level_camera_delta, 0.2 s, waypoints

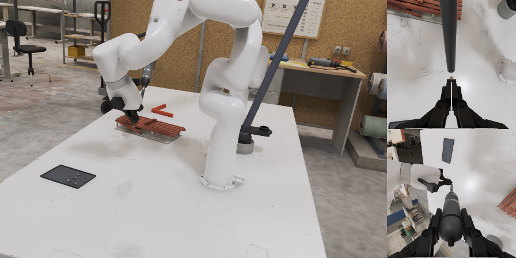R -144 239 1358, -7 76 -65, 8 65 75, 35. L -171 410 1183, 31 87 37, 92 -18 -35, 2. Camera 593, 4 35 94, 99 -10 0

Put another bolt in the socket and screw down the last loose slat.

R500499500499500500485 L500494505500501499498
